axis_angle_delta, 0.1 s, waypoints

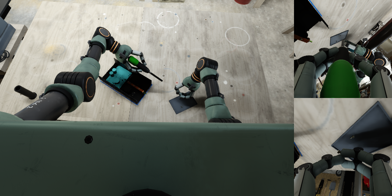R 424 -190 60, -27 34 -90, -36 -90 -23, 0, tips 0 -6 128, 12 4 130, -12 4 130. L 539 34 185, -28 -79 -55, 49 -61 62, 20, tips 0 19 145, 12 -17 146, -12 -19 146. Base. Camera 111 0 830, 36 0 -93, 1 -100 0

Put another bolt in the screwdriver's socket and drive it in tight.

right position: 3.9 5.0 1.0; rotation: 0.58 -0.33 0.74 38.9; thumb: 0.0 0.0 -0.1; index: 0.0 0.0 -0.1; middle: 0.0 -0.2 -0.1
left position: 0.0 -0.1 0.0; rotation: -0.05 -0.99 -0.14 0.3; gripper: 0.6; thumb: 0.0 -3.0 -1.6; index: 0.0 2.3 -1.0; middle: 0.0 2.7 -1.2
base: 0.0 0.0 0.0
